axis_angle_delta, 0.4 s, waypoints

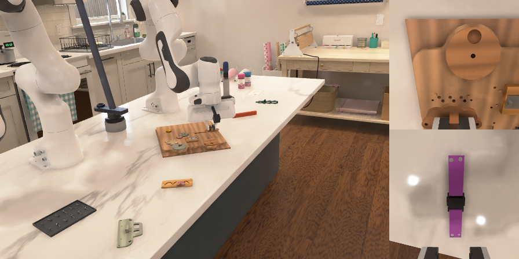R 130 -785 64, 0 0 -100, 94 34 0, 29. L 512 37 69, 0 0 -100, -75 -67 0, 7. Camera 1167 -1151 567, -50 80 -35, 86 51 -6

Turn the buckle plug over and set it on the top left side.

right position: 0.1 0.0 -0.3; rotation: -0.89 0.45 -0.06 0.1
left position: 0.0 0.0 -0.3; gripper: 0.0
